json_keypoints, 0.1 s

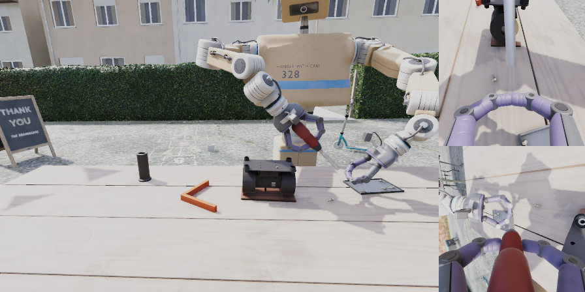R 475 -65 171, -3 71 -71, 3 -71 -71, 23, tips 0 -21 130, 0 19 130. L 475 44 56, -9 -70 -70, -100 6 7, 0, tips 0 4 129, 0 -4 129. Base. Camera 1154 -297 366, -96 -7 -28, -7 100 -2
{"right": {"points": [478.4, -149.8, 255.6, 473.9, -49.8, 185.9, 475.3, -80.2, 155.5], "thumb": [0.0, -20.7, 130.0], "index": [0.0, 18.9, 130.2]}, "left": {"points": [485.7, 128.5, 140.7, 464.6, 44.7, 56.9, 484.5, 43.5, 55.5], "thumb": [0.0, 4.1, 129.1], "index": [0.0, -3.9, 129.3]}, "base": [0.0, 0.0, 0.000]}

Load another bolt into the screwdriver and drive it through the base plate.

{"right": {"points": [478.4, -149.9, 256.2, 474.2, -55.2, 181.3, 475.1, -75.2, 161.3], "thumb": [0.0, -7.6, 123.6], "index": [0.0, -4.1, 114.2]}, "left": {"points": [485.8, 128.5, 140.7, 464.7, 44.6, 56.9, 484.6, 43.5, 55.4], "thumb": [0.0, 6.1, 128.0], "index": [0.0, -2.9, 127.3]}, "base": [0.0, 0.1, 0.000]}
